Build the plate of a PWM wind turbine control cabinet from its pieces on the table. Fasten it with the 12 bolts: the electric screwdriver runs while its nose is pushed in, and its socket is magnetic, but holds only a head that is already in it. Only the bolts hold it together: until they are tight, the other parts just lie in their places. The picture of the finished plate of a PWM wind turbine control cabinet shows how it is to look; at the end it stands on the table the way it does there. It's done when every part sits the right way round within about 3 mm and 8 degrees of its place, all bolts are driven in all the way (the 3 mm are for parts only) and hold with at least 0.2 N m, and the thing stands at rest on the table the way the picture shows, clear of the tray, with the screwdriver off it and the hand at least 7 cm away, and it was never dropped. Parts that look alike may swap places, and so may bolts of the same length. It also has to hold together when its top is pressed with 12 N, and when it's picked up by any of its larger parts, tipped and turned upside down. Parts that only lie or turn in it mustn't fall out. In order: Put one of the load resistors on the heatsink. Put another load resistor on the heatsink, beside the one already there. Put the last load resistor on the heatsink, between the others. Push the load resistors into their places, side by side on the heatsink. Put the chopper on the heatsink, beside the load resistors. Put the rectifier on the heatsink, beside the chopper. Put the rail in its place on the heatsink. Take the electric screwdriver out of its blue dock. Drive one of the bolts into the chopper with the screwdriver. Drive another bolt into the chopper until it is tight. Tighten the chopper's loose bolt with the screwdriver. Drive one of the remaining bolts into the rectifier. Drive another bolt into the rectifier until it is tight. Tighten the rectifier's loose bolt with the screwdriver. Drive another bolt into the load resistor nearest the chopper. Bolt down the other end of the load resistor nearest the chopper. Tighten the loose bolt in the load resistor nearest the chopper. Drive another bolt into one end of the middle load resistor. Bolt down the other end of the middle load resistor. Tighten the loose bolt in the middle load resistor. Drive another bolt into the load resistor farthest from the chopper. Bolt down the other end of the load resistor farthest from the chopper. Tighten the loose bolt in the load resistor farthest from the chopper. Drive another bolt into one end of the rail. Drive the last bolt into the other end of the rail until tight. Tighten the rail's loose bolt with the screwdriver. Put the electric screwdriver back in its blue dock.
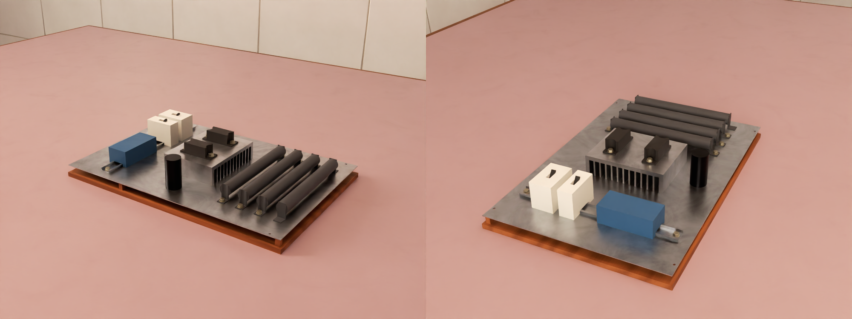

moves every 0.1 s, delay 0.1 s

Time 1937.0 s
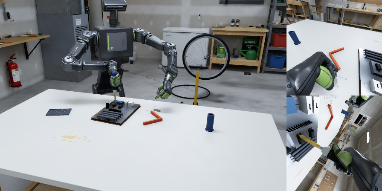C521 R442632629456528415590511457000t564597577i521532576m506529564r489531568l473538570e368606676 L519656640437577491474490596000t521456580i517453624m506456574r490460566l478462560e547594742

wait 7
R500499502
hold
hold
R500499501
hold
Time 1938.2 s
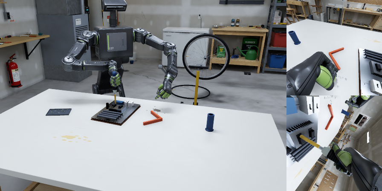C521 R442632629456528415590511457000t564597577i521532576m506529564r489531568l473538570e368606676 L519656640437577491474490596000t521456580i517453624m506456574r490460566l478462560e547594742

hold
R499498501501500499500
hold
hold
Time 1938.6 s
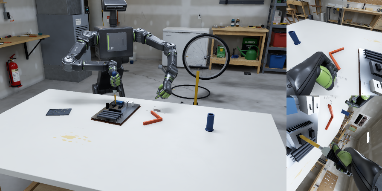C521 R442632629456529415590510457000t564597577i521532576m506529564r489531568l473538570e368606676 L519656640437577491474490596000t521456580i517453624m506456574r490460566l478462560e547594742

R500498502501500500500
hold
hold
hold
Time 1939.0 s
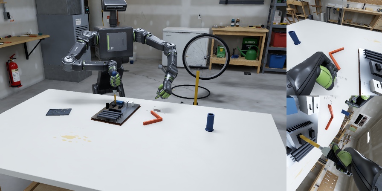C521 R442632629456529415590511457000t564597577i521532576m506529564r489531568l473538570e368606676 L519656640437577491474490596000t521456580i517453624m506456574r490460566l478462560e547594742

hold
hold
hold
hold
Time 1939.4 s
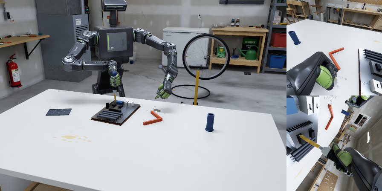C521 R442632629456529415590511457000t564597577i521532576m506529564r489531568l473538570e368606676 L519656640437577491474490596000t521456580i517453624m506456574r490460566l478462560e547594742

hold
hold
hold
hold
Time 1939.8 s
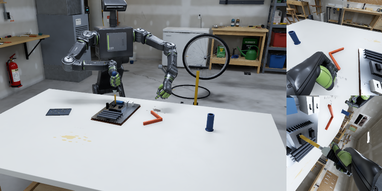C521 R442632629456529415590511457000t564597577i521532576m506529564r489531568l473538570e368606676 L519656640437577491474490596000t521456580i517453624m506456574r490460566l478462560e547594742

hold
hold
hold
hold
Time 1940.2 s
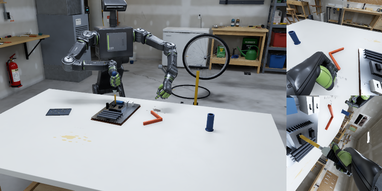C521 R442632629456529415590511457000t564597577i521532576m506529564r489531568l473538570e368606676 L519656640437577491474490596000t521456580i517453624m506456574r490460566l478462560e547594742

hold
hold
hold
hold
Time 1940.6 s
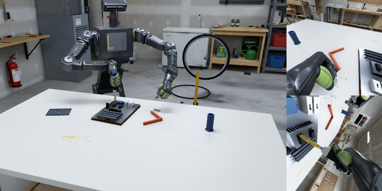C521 R442632629456529415590511457000t564597577i521532576m506529564r489531568l473538570e368606676 L519656640437577491474490596000t521456580i517453624m506456574r490460566l478462560e547594742

hold
hold
hold
hold
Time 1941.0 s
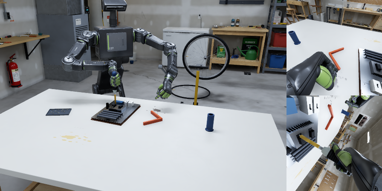C521 R442632629456529415590511457000t564597577i521532576m506529564r489531568l473538570e368606676 L519656640437577491474490596000t521456580i517453624m506456574r490460566l478462560e547594742

R500499501
hold
R499500500
hold
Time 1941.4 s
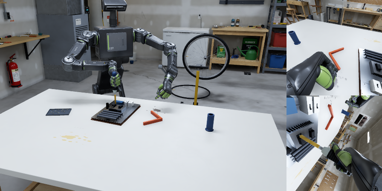C521 R442632629456529415590511457000t564597577i521532576m506529564r489531568l473538570e368606676 L519656640437577491474490596000t521456580i517453624m506456574r490460566l478462560e547594742

hold
hold
hold
hold
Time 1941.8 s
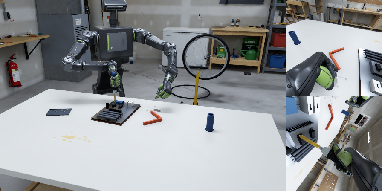C521 R442633629456529415590511457000t564597577i521532576m506529564r489531568l473538570e368606676 L519656640437577491474490596000t521456580i517453624m506456574r490460566l478462560e547594742

hold
hold
hold
hold
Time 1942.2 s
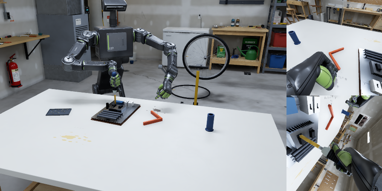C521 R442633629456529415590511457000t564597577i521532576m506529564r489531568l473538570e368606676 L519656640437577491474490596000t521456580i517453624m506456574r490460566l478462560e547594742

hold
hold
hold
hold
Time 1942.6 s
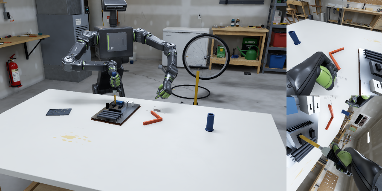C521 R442633629456529415590511457000t564597577i521532576m506529564r489531568l473538570e368606676 L519656640437577491474490596000t521456580i517453624m506456574r490460566l478462560e547594742

hold
hold
hold
hold
